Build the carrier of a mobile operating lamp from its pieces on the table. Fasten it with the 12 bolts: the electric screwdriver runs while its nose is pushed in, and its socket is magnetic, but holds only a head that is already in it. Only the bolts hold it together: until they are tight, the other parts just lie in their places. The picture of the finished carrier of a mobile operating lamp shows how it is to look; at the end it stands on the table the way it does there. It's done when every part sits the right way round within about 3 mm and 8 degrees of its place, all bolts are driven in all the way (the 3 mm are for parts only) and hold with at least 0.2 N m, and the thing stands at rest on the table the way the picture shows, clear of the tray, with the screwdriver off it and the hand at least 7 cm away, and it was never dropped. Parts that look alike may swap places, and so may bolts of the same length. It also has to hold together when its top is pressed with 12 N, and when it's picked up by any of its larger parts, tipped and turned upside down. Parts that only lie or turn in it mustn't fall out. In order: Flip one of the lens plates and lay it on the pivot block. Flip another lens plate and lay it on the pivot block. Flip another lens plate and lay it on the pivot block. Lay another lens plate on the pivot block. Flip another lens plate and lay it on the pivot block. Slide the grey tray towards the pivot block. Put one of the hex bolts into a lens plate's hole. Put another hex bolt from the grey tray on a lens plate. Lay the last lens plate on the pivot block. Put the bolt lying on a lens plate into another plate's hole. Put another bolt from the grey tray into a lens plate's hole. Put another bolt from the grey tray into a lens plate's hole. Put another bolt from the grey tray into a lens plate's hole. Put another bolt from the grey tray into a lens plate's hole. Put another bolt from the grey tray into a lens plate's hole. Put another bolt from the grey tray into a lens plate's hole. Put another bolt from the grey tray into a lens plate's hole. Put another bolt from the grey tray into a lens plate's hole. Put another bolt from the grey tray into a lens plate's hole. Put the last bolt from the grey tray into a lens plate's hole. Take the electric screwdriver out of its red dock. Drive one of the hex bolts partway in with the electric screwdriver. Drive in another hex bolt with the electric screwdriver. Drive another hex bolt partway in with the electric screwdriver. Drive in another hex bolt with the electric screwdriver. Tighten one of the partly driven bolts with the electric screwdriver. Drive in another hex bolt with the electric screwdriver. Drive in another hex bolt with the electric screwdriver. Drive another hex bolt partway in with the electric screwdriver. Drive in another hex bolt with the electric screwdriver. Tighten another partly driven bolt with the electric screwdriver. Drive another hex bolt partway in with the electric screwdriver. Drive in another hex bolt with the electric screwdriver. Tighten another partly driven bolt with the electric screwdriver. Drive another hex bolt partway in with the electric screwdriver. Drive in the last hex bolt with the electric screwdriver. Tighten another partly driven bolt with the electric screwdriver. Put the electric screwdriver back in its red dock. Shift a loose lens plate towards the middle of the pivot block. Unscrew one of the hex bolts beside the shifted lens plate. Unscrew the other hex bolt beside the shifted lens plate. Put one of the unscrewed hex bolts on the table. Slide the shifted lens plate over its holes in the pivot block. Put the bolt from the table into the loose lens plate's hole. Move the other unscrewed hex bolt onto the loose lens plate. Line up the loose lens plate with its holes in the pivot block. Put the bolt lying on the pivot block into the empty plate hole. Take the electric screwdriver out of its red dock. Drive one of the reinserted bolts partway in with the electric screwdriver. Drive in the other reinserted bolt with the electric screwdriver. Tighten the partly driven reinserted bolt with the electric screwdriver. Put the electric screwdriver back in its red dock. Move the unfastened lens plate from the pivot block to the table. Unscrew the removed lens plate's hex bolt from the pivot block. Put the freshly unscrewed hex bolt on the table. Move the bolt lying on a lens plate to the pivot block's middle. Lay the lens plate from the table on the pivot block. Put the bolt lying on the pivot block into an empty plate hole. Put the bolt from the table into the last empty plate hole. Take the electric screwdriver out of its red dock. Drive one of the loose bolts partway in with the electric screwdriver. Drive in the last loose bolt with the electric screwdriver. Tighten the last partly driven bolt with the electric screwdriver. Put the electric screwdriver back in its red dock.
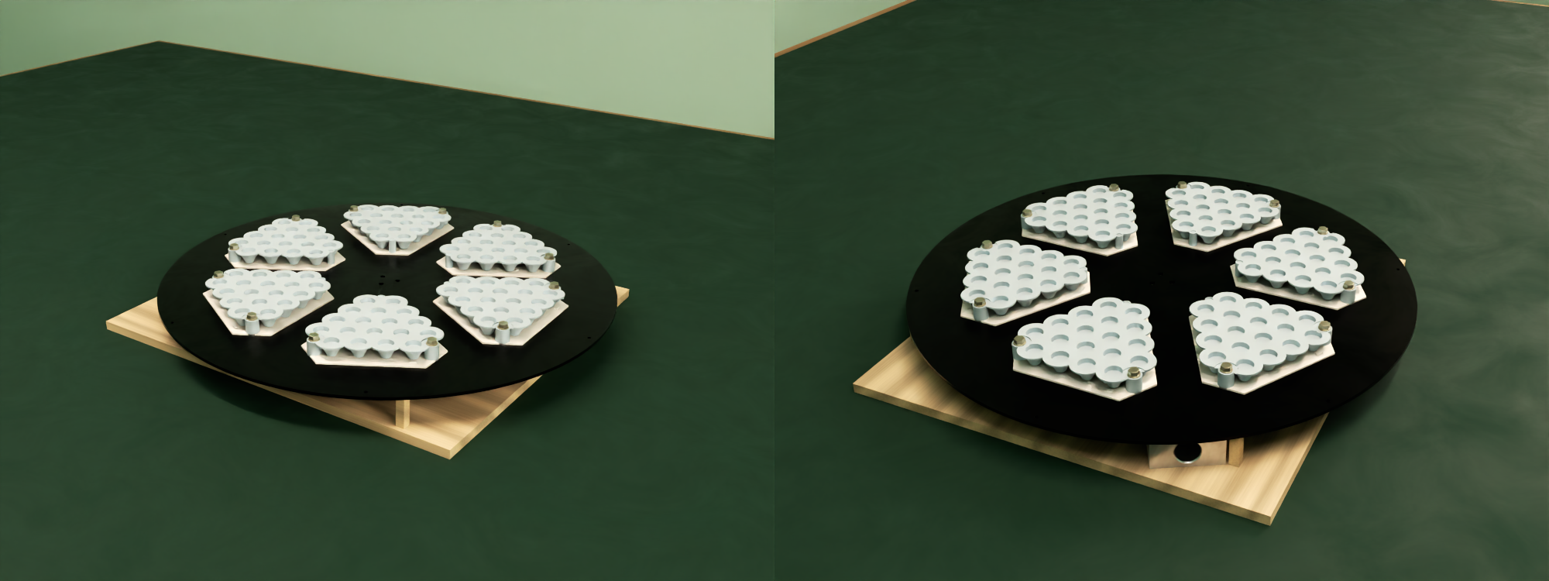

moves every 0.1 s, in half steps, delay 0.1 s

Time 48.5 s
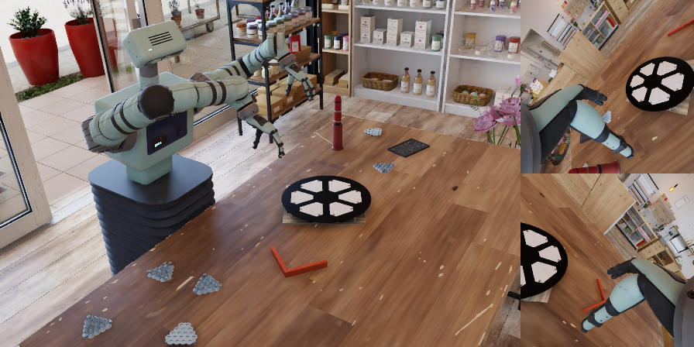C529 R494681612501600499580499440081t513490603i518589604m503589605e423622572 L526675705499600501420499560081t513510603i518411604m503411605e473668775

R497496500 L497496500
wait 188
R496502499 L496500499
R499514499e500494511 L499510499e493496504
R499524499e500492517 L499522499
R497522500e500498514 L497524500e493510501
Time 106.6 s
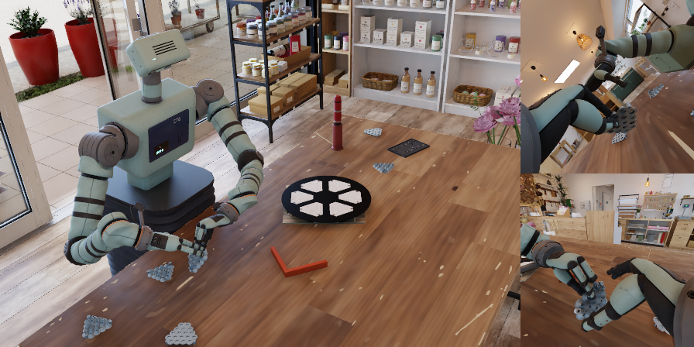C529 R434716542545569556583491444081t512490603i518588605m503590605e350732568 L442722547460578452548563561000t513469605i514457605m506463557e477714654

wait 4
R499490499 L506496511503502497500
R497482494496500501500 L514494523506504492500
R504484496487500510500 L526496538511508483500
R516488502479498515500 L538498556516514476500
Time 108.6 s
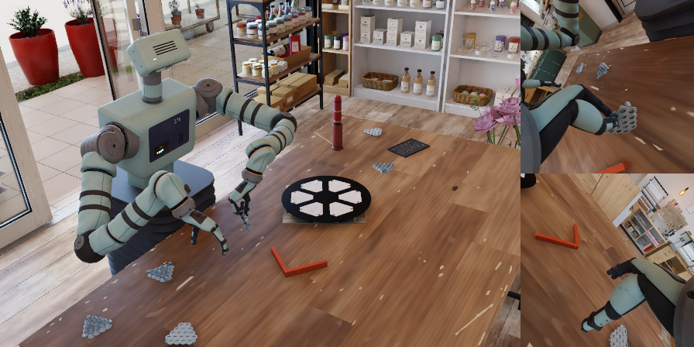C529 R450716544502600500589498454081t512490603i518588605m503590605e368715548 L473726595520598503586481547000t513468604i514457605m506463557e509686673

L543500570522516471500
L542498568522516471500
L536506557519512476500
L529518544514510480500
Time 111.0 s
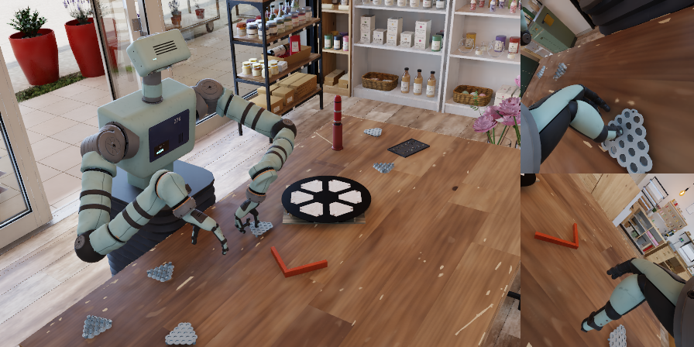C529 R450716544502600500589498454081t512490603i518588605m503590605e368715548 L473750608518598506593481532025t513486605i513433604m505463562e508700681

L493482499496498510500t499506500i500490500
L494472500497498506500t500501500i500502501
L499472501499492504500t500504500i500501501
L503480503499482501500t500510500i500496501
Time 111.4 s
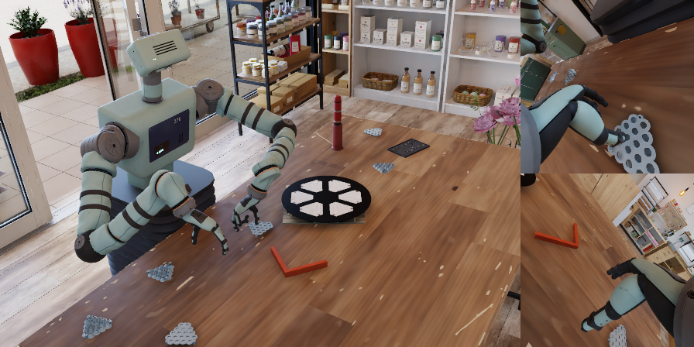C529 R450716544502600500589498454081t512490603i518588605m503590605e368715548 L472745607513599504592487536034t513492604i513427605m505463562e508699683

L506488503497472503500t500515500i500488500
L506494503496466504500t500516499i500487499
L507498504496464504500i500491499
L507498504496464504500
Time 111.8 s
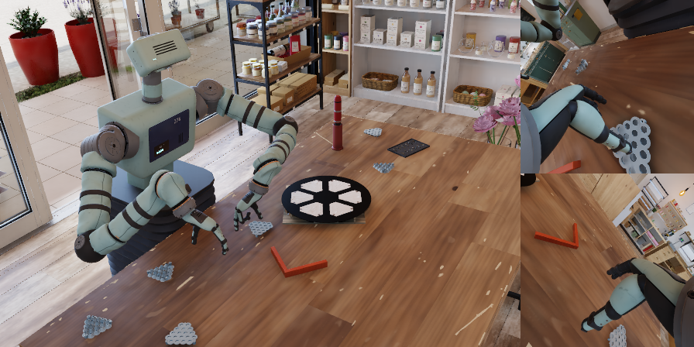C529 R450716544502600500589498454081t512490603i518588605m503590605e368715548 L473744607509599505581490557058t513509604i513412604m505463562e510699688

L507496504496464501500
L506498503496464501500e497514525
L506498503496464504500
L506498503496464504500
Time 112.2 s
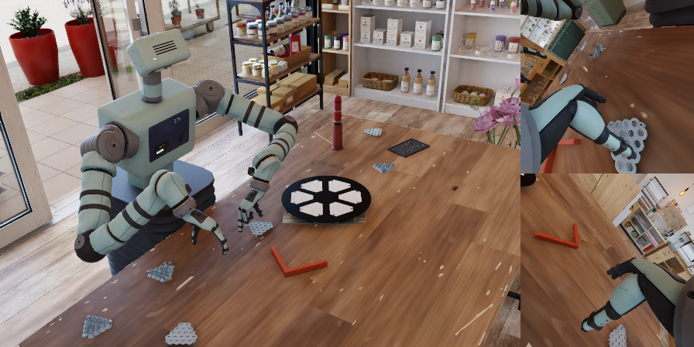C529 R450716544502600500589498454081t512490603i518588605m503590605e368715548 L475744607505600504562494578060t513511603i513413604m505463562e510701695

L507498504496464504500
L507496504496464504500
L507498504494464503500
L507498504496464501500
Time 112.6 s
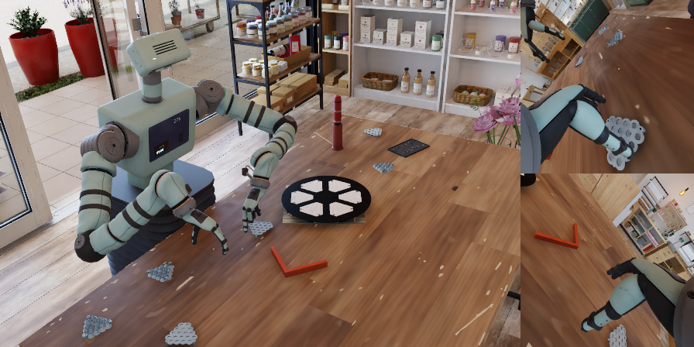C529 R450716544502600500589498454081t512490603i518588605m503590605e368715548 L478744608502600501538498593060t513511603i513413604m505463562e509704700

L506498503497470503500
L501498501497478503500
L500498503499488501500
hold
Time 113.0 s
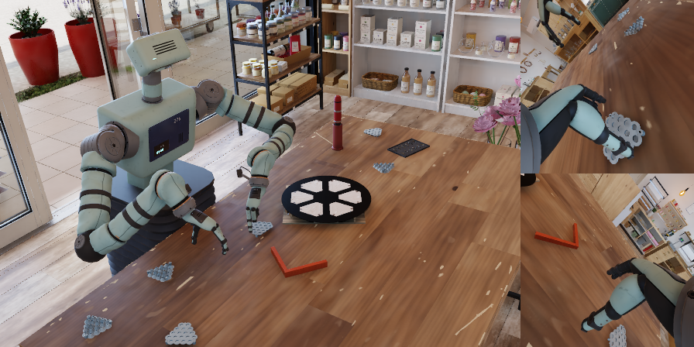C529 R450716544502600500589498454081t512490603i518588605m503590605e368715548 L479744608500600500521500598060t513511603i513413604m505463562e508706702

L499498501
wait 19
Li501498500m500500503
Li502498500m499497517
Li504499500m498478536
